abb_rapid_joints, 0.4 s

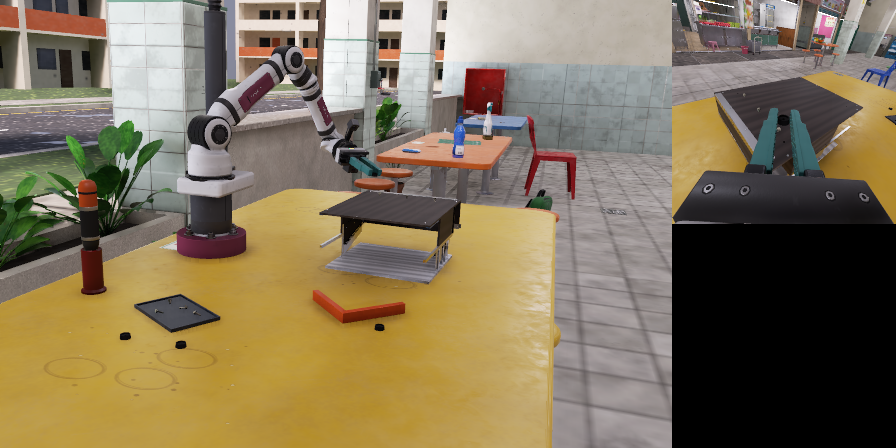R joints -64 48 100 -104 109 -66, 350 208 956, 71 -68 -20, -69 -72 3, 16. Camera 773 -1317 1193, -31 92 -23, 94 33 3
MoveAbsJ [-64.4,48.3,100.5,-103.9,109.3,-66.5], vmax, fine, tool0;
g_MoveTo 16.2;

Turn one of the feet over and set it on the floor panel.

MoveAbsJ [-65.1,55.9,100.1,-106.8,112.0,-59.4], vmax, fine, tool0;
g_MoveTo 9.4;
